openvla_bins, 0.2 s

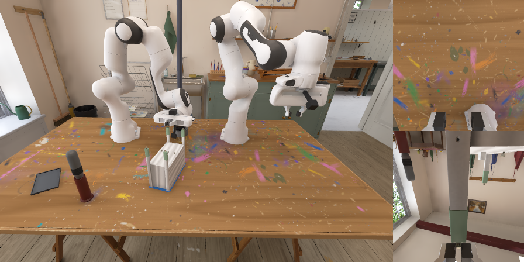R -138 -35 889, -28 37 -89, 96 14 -25, 6. L 384 -70 722, -2 89 45, -100 -2 0, 27. Camera 591, 1 -89 -45

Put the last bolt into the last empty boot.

128 128 129 124 128 128 0 128 128 128 128 128 128 87
